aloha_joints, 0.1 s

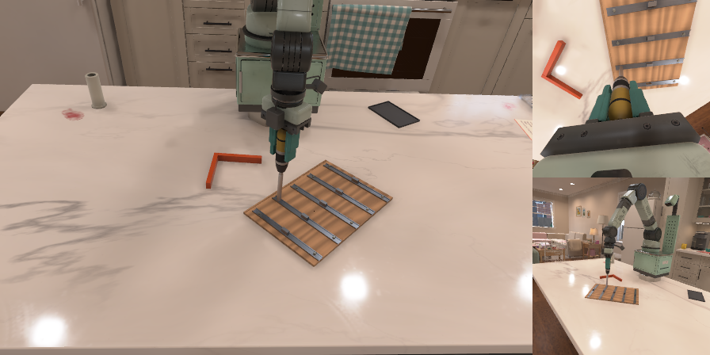R joints -7 38 -6 113 7 29 39, 446 -15 156, 1 0 -100, 68 73 0, 31. Camera 1155 -93 649, -78 5 -62, 3 100 4
[-0.118, 0.670, -0.104, 1.969, 0.124, 0.507, 0.676, 0.33]

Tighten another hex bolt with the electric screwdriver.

[-0.116, 0.676, -0.104, 1.970, 0.124, 0.497, 0.676, 0.00]
